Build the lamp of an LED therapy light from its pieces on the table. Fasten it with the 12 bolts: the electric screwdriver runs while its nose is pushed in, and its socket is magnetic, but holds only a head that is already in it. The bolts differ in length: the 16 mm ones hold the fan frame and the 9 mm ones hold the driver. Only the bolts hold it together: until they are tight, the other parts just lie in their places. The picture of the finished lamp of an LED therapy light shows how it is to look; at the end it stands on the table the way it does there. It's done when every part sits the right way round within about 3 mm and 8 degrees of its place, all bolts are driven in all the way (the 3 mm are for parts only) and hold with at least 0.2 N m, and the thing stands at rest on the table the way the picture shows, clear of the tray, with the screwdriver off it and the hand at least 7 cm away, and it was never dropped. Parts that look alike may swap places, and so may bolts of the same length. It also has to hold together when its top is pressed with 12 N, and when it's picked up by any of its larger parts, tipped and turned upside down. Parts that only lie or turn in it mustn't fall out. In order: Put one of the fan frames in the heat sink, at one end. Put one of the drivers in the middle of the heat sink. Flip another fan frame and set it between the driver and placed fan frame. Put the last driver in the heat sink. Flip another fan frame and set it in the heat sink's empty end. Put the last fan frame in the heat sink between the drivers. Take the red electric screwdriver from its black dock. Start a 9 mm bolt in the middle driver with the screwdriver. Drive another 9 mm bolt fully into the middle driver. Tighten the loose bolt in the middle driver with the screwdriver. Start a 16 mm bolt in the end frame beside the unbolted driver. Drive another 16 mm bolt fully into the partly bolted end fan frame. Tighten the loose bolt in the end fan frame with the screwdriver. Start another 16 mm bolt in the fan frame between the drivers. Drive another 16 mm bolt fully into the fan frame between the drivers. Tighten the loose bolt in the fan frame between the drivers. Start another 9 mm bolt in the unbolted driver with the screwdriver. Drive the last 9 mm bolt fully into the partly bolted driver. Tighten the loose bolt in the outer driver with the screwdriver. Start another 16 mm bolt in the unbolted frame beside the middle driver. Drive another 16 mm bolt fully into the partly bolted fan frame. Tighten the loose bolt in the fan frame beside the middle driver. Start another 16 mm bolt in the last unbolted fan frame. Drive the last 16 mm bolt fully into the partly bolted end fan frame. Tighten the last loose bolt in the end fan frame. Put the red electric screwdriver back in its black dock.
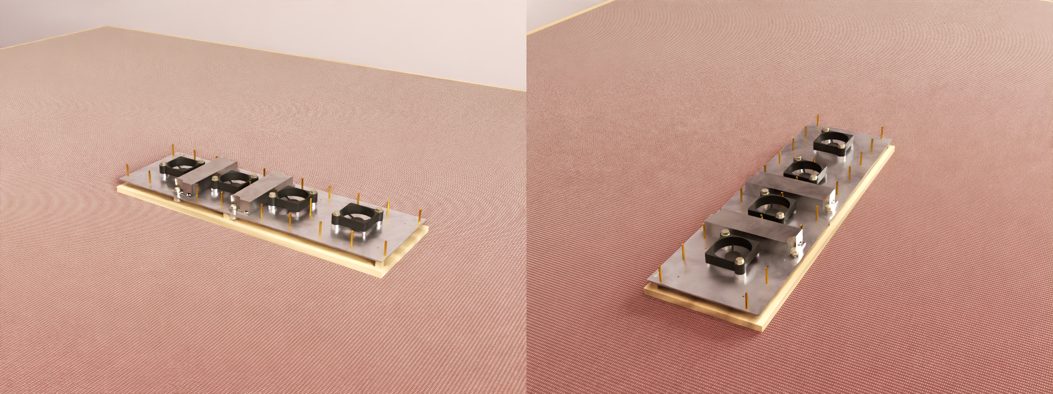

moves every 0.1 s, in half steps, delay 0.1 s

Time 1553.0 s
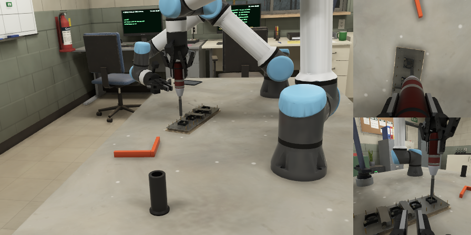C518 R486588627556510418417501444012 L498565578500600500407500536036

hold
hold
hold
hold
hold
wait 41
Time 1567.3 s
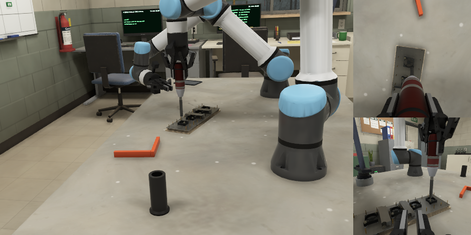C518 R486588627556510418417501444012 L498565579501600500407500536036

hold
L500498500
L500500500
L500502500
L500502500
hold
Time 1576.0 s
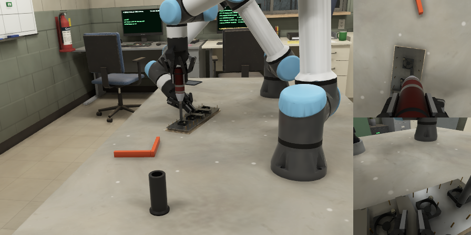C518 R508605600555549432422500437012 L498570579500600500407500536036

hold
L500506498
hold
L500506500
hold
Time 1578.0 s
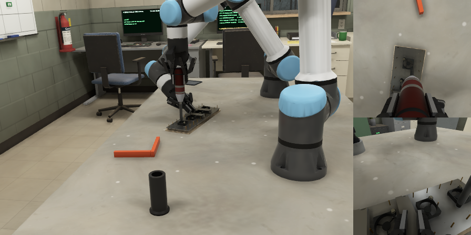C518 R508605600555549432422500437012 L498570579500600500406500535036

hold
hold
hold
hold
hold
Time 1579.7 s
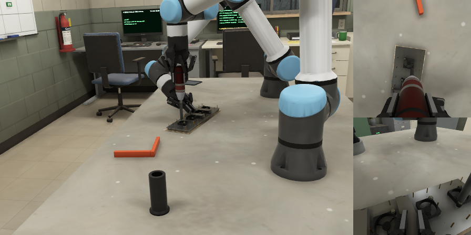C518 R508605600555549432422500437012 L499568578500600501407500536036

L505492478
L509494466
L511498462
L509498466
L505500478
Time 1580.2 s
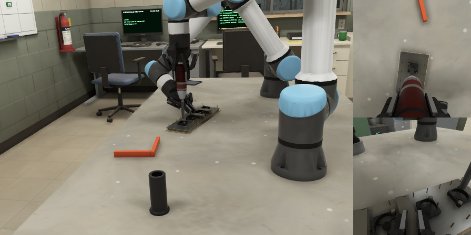C518 R508605600555549432422500437012 L500566572500600501407500536036

hold
L500504498
L500506500
L500506500
L500504500
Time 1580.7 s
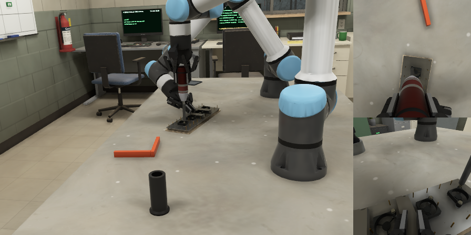C518 R508605600555549432422500437012 L501568569501600500407500536036

hold
L500502500
L500506500
L502512500
L502512500
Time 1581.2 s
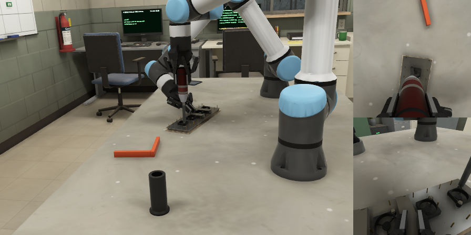C518 R508605600555549432422500437012 L501569569500600500407500536036

L500508500
L500508498
L500508498
hold
hold
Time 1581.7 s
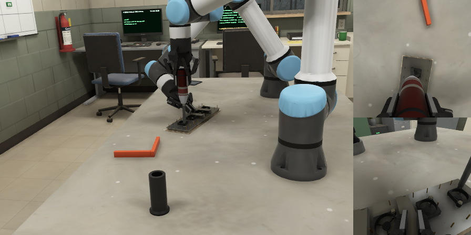C518 R508605600555549432422500437012 L501570569500600501407500536036

L502508500
hold
hold
hold
hold
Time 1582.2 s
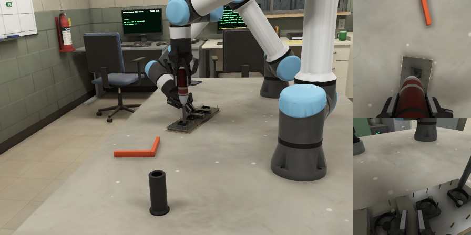C518 R508605600555549432422500437012 L501570569500600500407500536036

hold
hold
hold
hold
L500508500
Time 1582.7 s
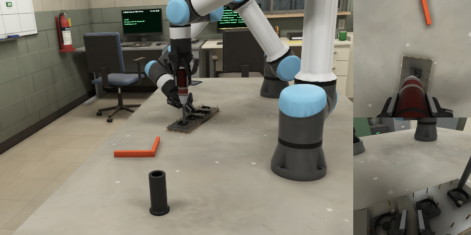C518 R508605600555549432422500437012 L501570569500600500407500536036

hold
hold
hold
hold
L502508498
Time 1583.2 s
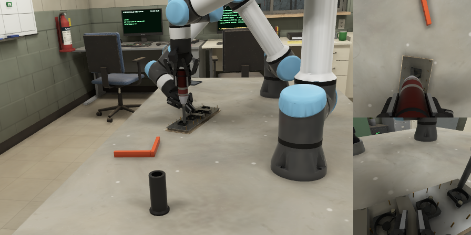C518 R508605600555549432422500437012 L501570569501600500407500536036

hold
hold
hold
hold
hold
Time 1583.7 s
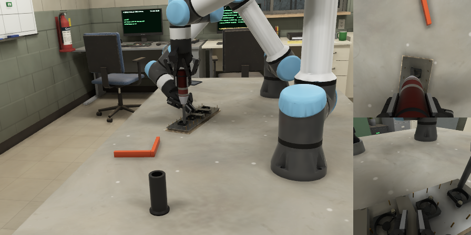C518 R508605600555549432422500437012 L501570569500600501407500536036

hold
hold
L500508500
hold
hold
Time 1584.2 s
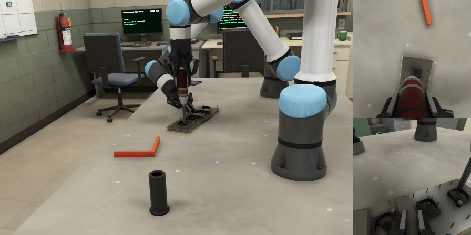C518 R508605600555549432422500437012 L501570569500600501407500536036

hold
hold
hold
hold
L502508500
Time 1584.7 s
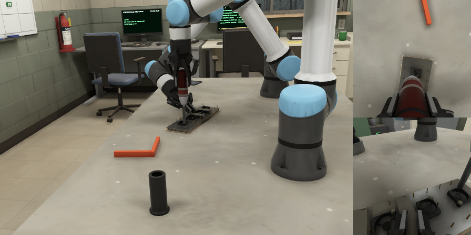C518 R508605600555549432422500437012 L501571569500600500407500536036

hold
hold
hold
hold
hold
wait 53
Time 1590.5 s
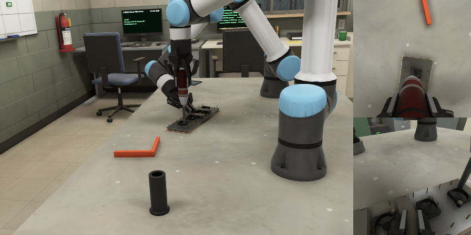C518 R508605600555549432422500437012 L501571569500600500407500536036

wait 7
L500504500
L500500500
L502488500
L502472498
L502458498
L498448500
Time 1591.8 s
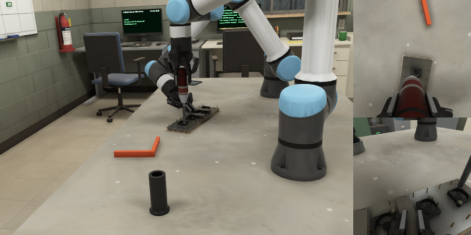C518 R508605600555549432422500437012 L501568569500600500407500536036

L498452502
L500456500
L502464500
R500504502 L500476500
R498502504 L500486502
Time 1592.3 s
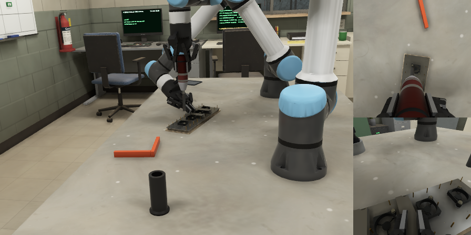C518 R508605600555549432422500437012 L502556569500600501407500536036

R496496504 L500492500
R492484508 L500494500
R488470512
R486464516
R484462516
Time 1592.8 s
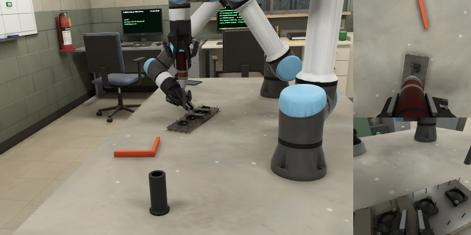C518 R506601602555549433422500437012 L502554569501600500407500536036

R486468512
R492476510
R496488506
R498494504500500500500
hold
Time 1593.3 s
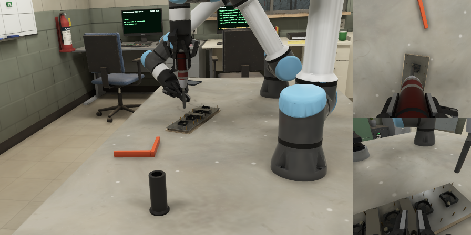C518 R504595605555549433422500437012 L502554569501600500407500536036

hold
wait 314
R498500502
R498498506 L498496494
R496494516 L497492480
R493486532 L495484460500498500500
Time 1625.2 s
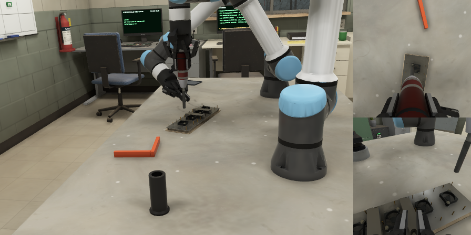C518 R503594606555549433422500437012 L501554568501600500407500536036

R488480554 L492476438
R482478579 L488470416500496500500
R481480593 L485468404500496500500
R479484597 L485468398498496498500
R479490595 L485468396498496500500
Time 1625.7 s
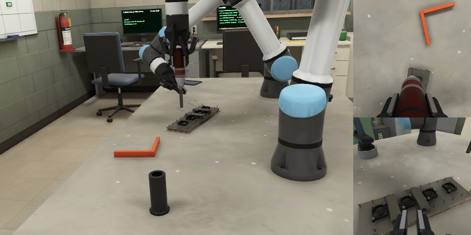C518 R499589625554549432422500437012 L499548547500600502406500533036

R477494593 L485466396498496500500
R478496585 L487468398498496500500
R482504575 L489474398
R488510560 L487478396498496500500
R493510542 L485482396
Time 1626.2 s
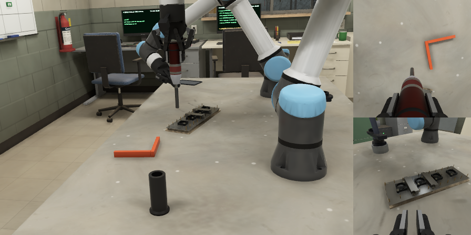C518 R493589648554549432422500437012 L495540519500600502405500530036

R497508526 L485484396498496498500
R496506514 L487482398498496498500
R498504506 L487482398498496500500
L487484398498496500500
R500500500 L485488398498496498500
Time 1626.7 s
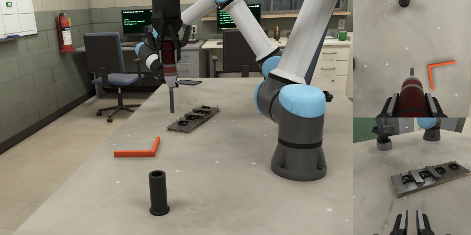C518 R493590653555549432422500437012 L492536492500600502403500526036

L483490394498496500500
L483494394498496500500
L485500398498496500500
L487502396498496500500
L489502394498496500500
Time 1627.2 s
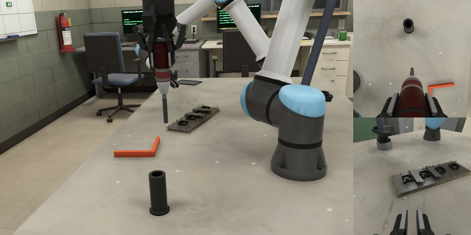C518 R493590653555549433422500437012 L488535464500600502403500522036

L489502394498496500500
L485506400498496498500
L485508412
L488512430498498500500
L491520452
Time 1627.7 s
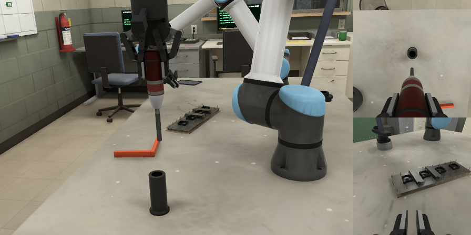C518 R493590653555549433422500437012 L485537438501600501402500519036

L493528474
L496536488
L496536498
L498532500
L500526500
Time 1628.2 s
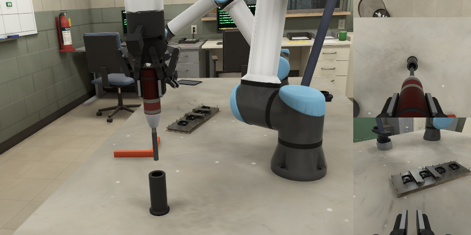C518 R493590653555549433422500437012 L484545432500600501402500519036

L500516500
L500508500
hold
hold
hold
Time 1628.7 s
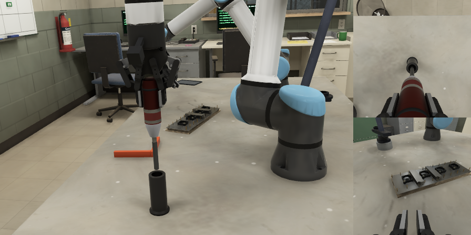C518 R493590653555549433422500437012 L484549432500600501402500519036

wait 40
L500500500
hold
L500504500
L500510500
L500520500
L500528500
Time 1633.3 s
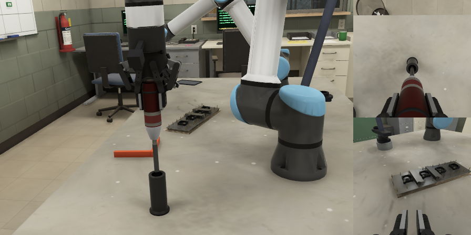C518 R493590653555549433422500437012 L484552432500600501402500519036

L500542500
L500552500
L500558500
L500556500
L500552502
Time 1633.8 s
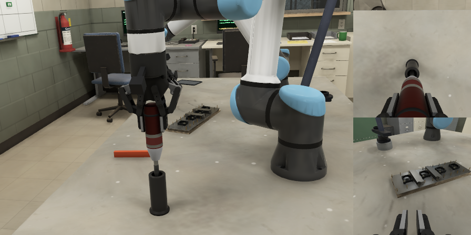C518 R493590653555549433422500437012 L483565432501600501402500519036

L500544502
L500532500
L502520500
L502508500
L500502500
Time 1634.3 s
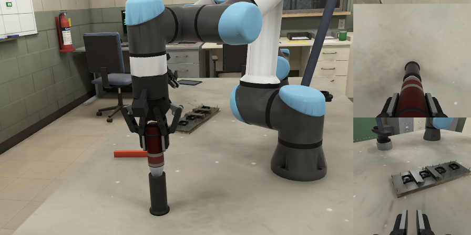C518 R493590653555549433422500437012 L484575432500600501402500519036

hold
hold
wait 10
L500502500500498500526
hold
L500500500500500500500
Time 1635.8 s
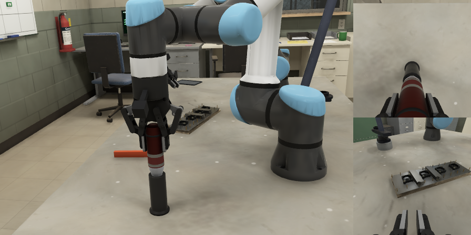C518 R493590653555549433422500437012 L484575432500600501402500518064

L500500500
hold
hold
L500498500
L500494498
L500486498
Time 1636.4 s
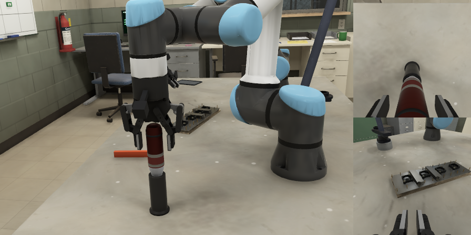C518 R493590653555549433422500437012 L484575432500600501402500519063

L502470500
L502452502
L500436500
L498430498
L498430498
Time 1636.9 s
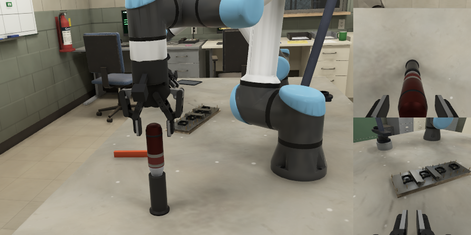C518 R493590653555549433422500437012 L484563432500600501402500519063

L500440498
L502456500
L502472500
L500486500
L498494498
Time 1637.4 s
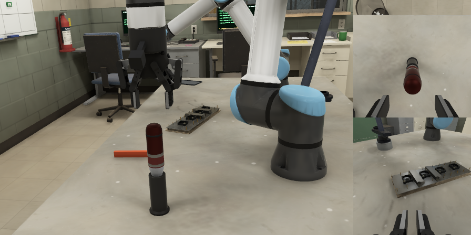C518 R493590653555549433422500437012 L484550432500600501402500519063

hold
L500500500
hold
hold
hold
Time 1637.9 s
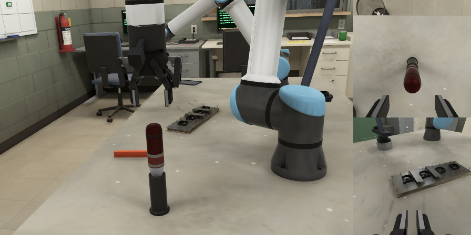C518 R493590653555549433422500437012 L484550432500600501402500519063

hold
hold
hold
hold
hold
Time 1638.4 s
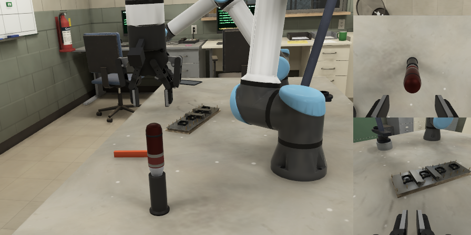C518 R493590653555549433422500437012 L484550432500600501402500519063

done
